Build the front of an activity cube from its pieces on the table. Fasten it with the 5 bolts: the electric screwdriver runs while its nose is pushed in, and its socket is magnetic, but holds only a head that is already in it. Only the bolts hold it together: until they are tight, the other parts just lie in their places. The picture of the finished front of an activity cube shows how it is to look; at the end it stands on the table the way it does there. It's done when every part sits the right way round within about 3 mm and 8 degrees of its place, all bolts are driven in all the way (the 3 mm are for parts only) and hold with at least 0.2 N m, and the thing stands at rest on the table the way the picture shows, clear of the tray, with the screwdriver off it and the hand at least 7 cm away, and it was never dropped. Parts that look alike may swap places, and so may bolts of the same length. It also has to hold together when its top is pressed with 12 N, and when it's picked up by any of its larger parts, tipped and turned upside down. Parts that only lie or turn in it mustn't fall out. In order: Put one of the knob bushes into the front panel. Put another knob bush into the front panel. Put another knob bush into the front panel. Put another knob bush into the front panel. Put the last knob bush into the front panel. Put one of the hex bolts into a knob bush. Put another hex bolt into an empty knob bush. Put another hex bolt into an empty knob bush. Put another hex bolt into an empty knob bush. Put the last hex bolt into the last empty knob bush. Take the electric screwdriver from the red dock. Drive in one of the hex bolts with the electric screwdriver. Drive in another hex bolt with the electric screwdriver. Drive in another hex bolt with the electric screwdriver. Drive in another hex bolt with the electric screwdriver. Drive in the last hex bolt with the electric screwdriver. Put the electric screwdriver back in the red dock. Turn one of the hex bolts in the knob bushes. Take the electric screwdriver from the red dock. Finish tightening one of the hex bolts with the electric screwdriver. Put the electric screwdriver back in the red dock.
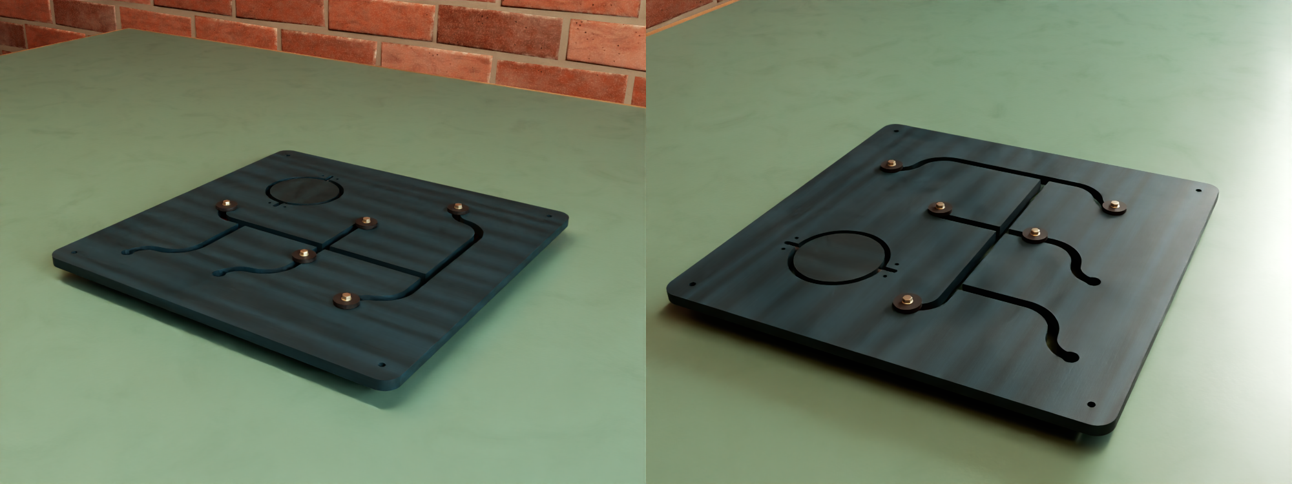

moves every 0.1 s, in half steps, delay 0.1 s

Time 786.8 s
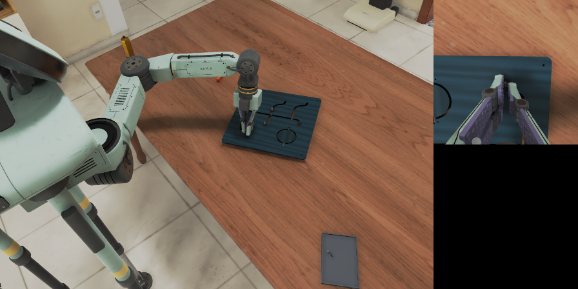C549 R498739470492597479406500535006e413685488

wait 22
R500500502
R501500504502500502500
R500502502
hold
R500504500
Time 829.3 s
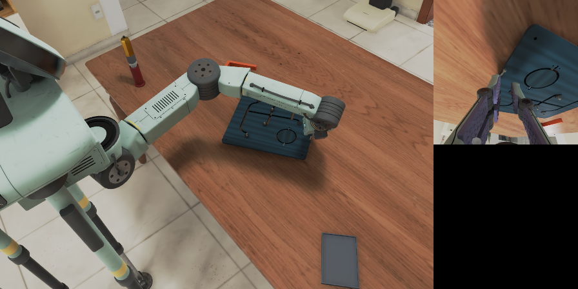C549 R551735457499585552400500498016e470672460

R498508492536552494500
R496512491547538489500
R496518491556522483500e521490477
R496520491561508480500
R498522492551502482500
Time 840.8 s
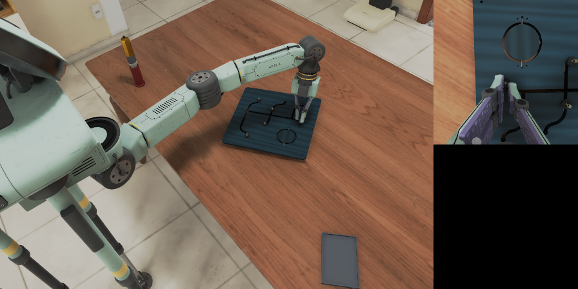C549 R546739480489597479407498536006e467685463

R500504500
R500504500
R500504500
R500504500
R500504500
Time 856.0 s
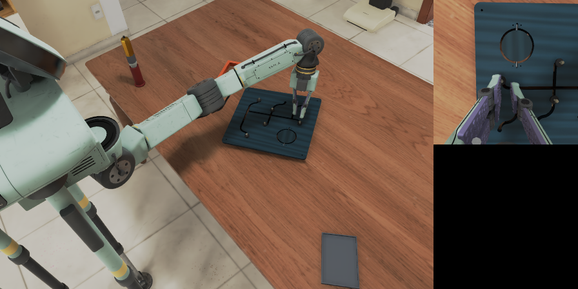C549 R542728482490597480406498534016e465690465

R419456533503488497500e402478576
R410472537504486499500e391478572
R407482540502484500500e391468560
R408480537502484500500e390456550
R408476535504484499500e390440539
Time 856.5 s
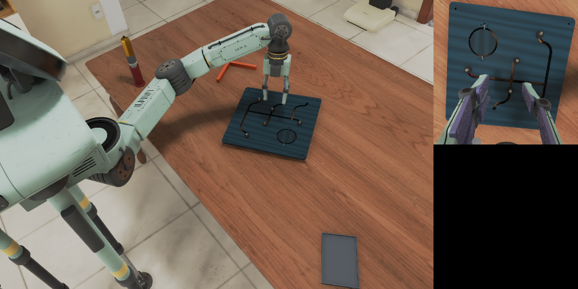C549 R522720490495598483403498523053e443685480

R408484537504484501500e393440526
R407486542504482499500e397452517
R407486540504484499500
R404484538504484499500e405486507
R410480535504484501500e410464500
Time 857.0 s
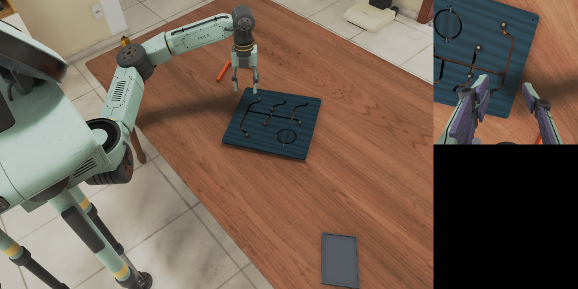C549 R495715501498599488400499507052e410672487

R406482538504484501500e410460494
R406484538506484501500
R408486535506484501500
R409484533504484501500e420488483
R403484534504484501500
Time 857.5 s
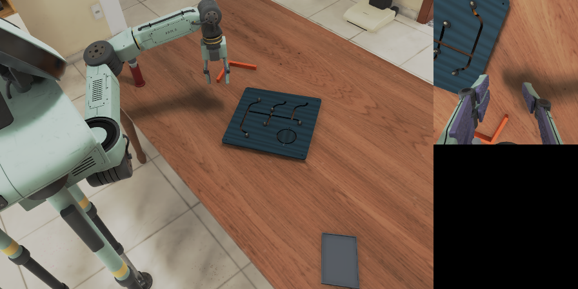C549 R470711511500600494400499491052e386666485

R406484536506484501500
R407484540506484501500e433490476
R407484540505484503500
R404482538505484503500
R404480538507484503500e442488470
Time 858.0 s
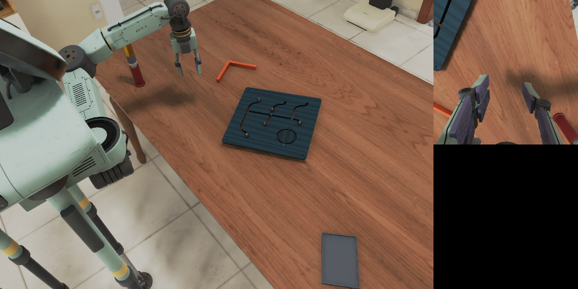C549 R447707520500600498402499478052e371664480

R406482538507486503500
R404482538507484503500
R408482537505484503500e456490469
R410482535505484503500
R409486533507484503500
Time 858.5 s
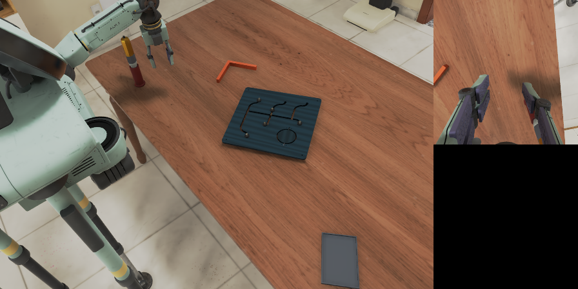C549 R422702530498600504407499464052e357662472

R408488539507484503500e468494475
R412488547505486503500
R418490556505488503500
R424496564505492503500e502498502
R442502558502496502500
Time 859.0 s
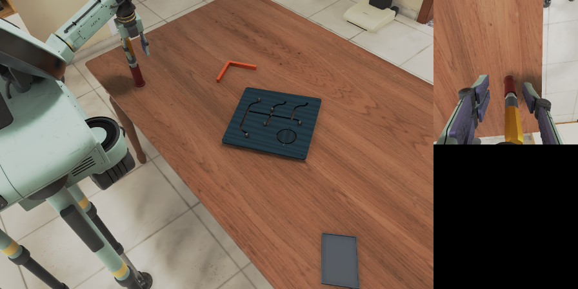C549 R399699542496600508412500453052e350661467

R461504546
R482504529
R494500512502500502500
hold
R502500500
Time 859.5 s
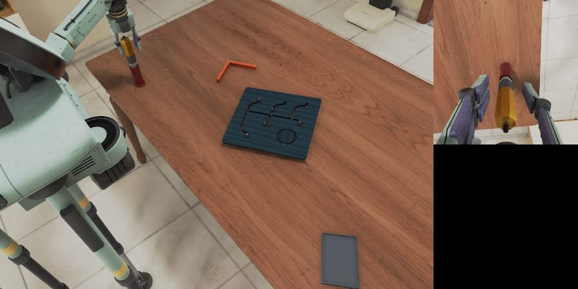C549 R392700551495600509413500451052e353662469

hold
hold
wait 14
R498502502
R494510512500496500500
R488520521500494500500
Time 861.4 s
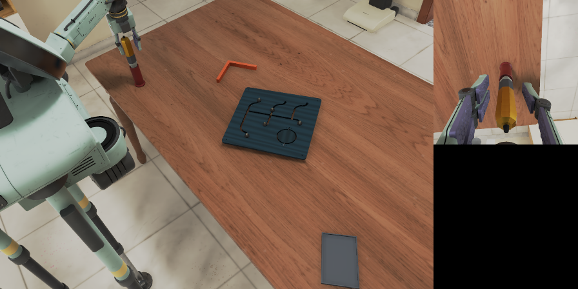C549 R391700551495599509413500451052e352662469

R484528528500494500500
R482532529500494500500
R485528524
R488524521500496500500
R490522519
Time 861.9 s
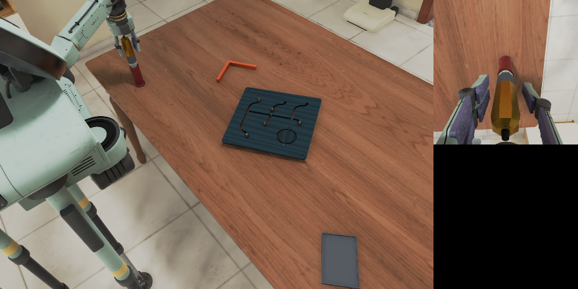C549 R388707558495600508415500447052e355665472

R491518514
R495510507
R498502500502500502460
R500500500500500502460
R500498500500500500460
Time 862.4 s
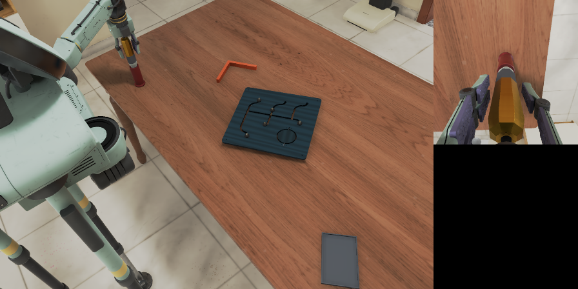C549 R386710560494599508416500446043e356667473

R500500500500500500460
R500500500500500500466
R500500500
hold
hold
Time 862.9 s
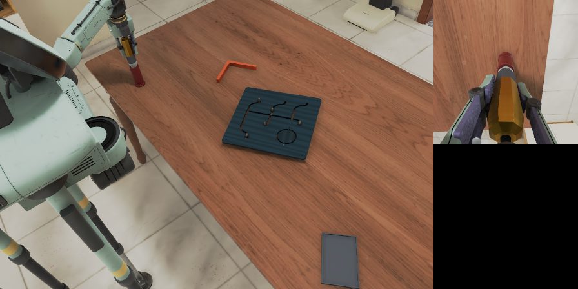C549 R386710560494599508416500446033e357667473

hold
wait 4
Re523616528
hold
hold
R498500498
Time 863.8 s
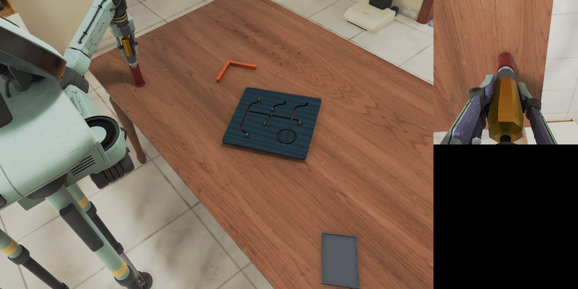C549 R386710560494599508416499446033e359680476

hold
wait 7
R500494500
R500484500
R502468500e500468498
R502448500e501444496
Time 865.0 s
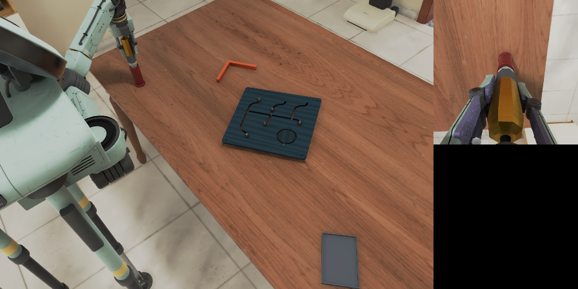C549 R386709560494600508416500446033e360681477

R500434500e505428493
R500426498e510422491
R500424498e514424491
R500430500e517436492
R510446498
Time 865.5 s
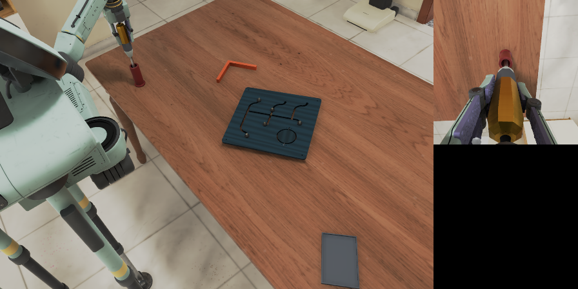C549 R386691560494600508416500446033e363660475

R534464488
R561474478
R581488467e508492498
R588496464e507482494
R594500462e514480497
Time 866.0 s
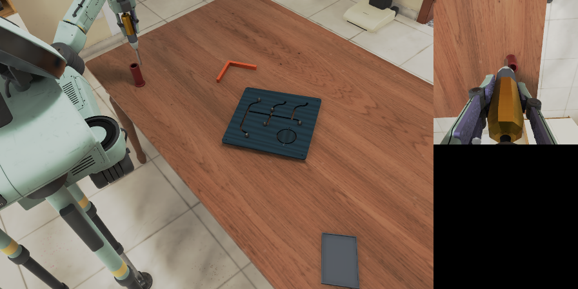C549 R398684556494599509416500446033e365658475

R596500464
R598502463e527494510
R596500464
R596498462
R598498461e540496513
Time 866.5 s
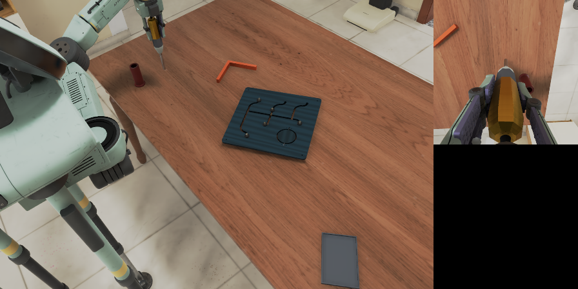C549 R423685546494599509416499446033e371654477

R597498466
R595498466
R596500464e554494512
R596500464
R598498463
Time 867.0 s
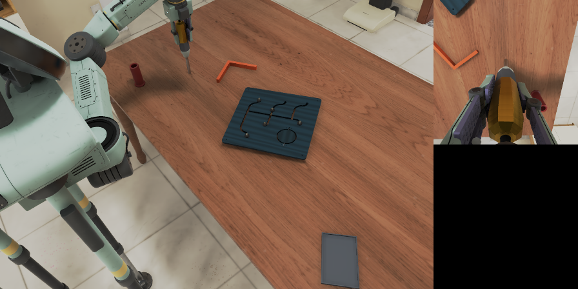C549 R452686535494599508416499446033e387653481

R596498464e563492508
R594500464
R594500464
R598500463e576498499
R599500465
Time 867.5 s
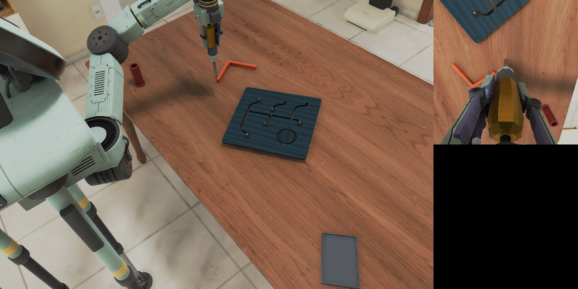C549 R478686526494599508416499446033e406653483

R596500464
R593506460e576500491
R586514464
R577520468
R566536473
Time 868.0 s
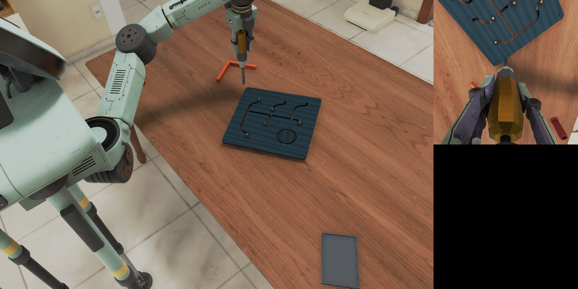C549 R500688517494599508416499446033e423653481

R551548480e534520496
R528550489
R512540497
R504520499
hold
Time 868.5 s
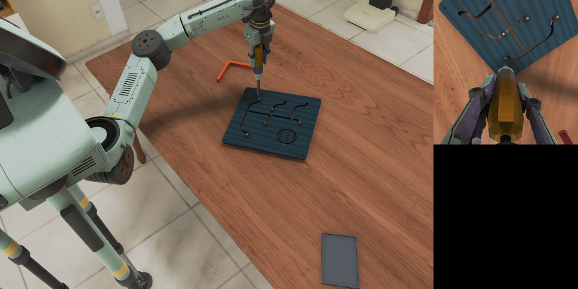C549 R512700513494599508416500446033e431659481

hold
hold
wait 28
R500500500
R500502500
R500506500
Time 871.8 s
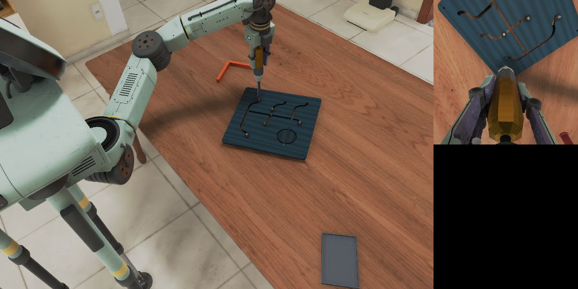C549 R512701513494599508416500446033e431659481

R500506500
R498504502
R498502500
R500502500
hold
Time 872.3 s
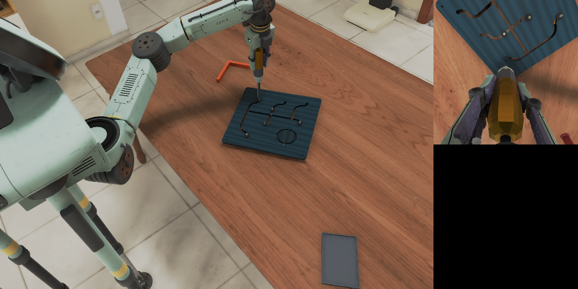C549 R512703513494599508416500446033e431660481

R500502500
hold
hold
hold
hold
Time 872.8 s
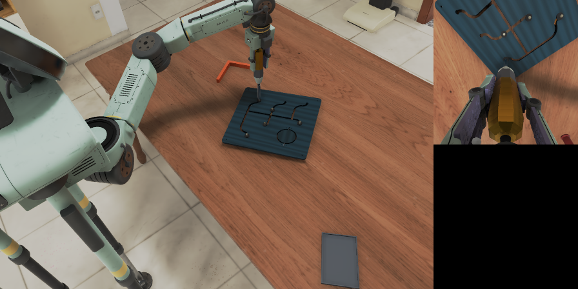C549 R512703513494599508416499446033e431661482

hold
hold
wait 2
Re521590512
hold
hold
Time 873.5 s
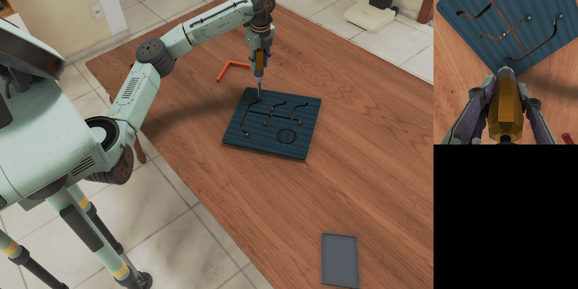C549 R512703513494599508416500446033e433672483

hold
hold
hold
hold
hold
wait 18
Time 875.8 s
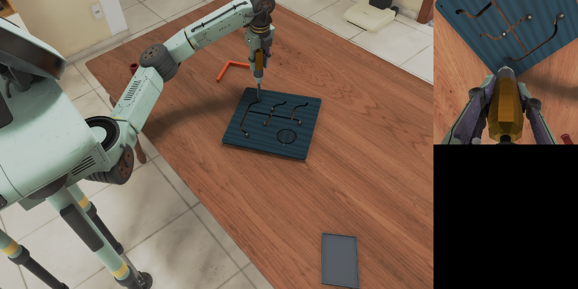C549 R512703513494599508416500446033e434672483

R500500500
R500504500
R500508500
R500510500
hold
R500508500
R500510500
hold
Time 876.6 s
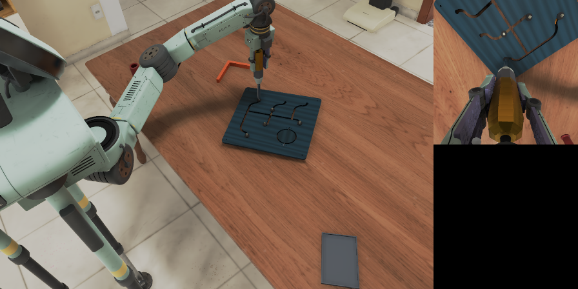C549 R512704513494599509416500446033e434673483

R500510502
R500510502
R502512502
hold
hold
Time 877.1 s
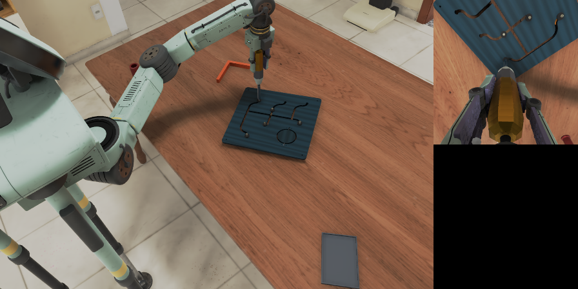C549 R512704513494599508416500446033e434673483

R500510500
hold
R500510500
R500512500
hold
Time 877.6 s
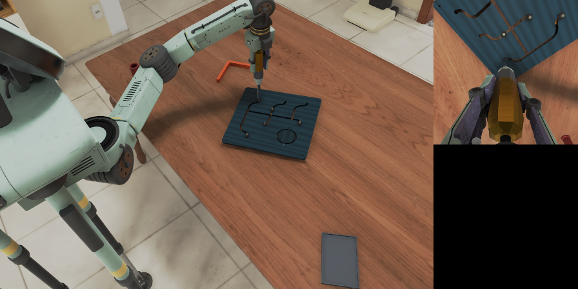C549 R512705512494599509416500446033e433673483

hold
R500512502
hold
hold
hold
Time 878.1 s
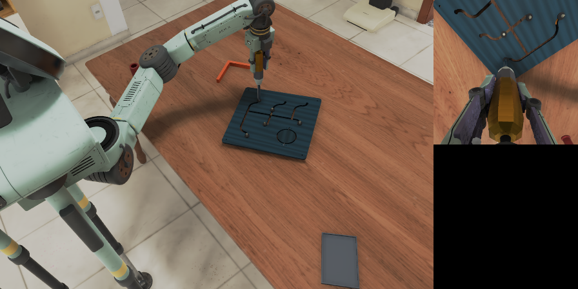C549 R512705512494599509416500446033e433673483

hold
R500512502
hold
hold
R500512500
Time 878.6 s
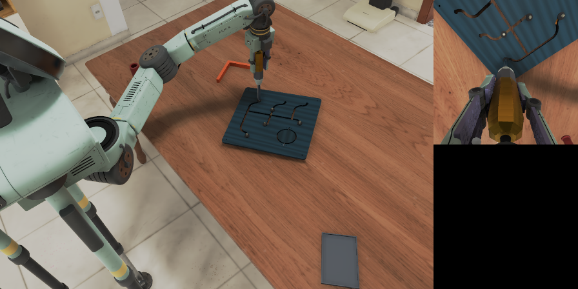C549 R512705512494599509416500446033e433673483

hold
hold
hold
R500512502
hold
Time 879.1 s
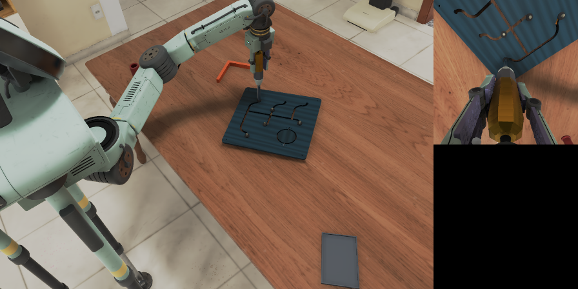C549 R512705512494599509416500446033e433674483

hold
hold
R500512500
hold
hold
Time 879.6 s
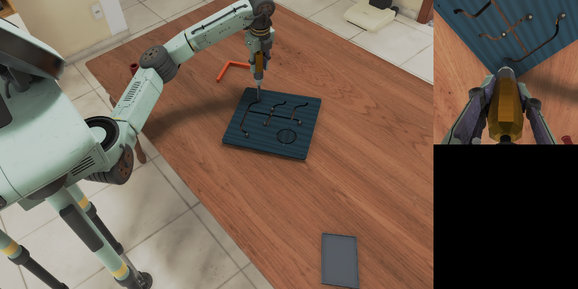C549 R512705512494599509416500446033e433674483

R500512502
hold
hold
hold
R500512500
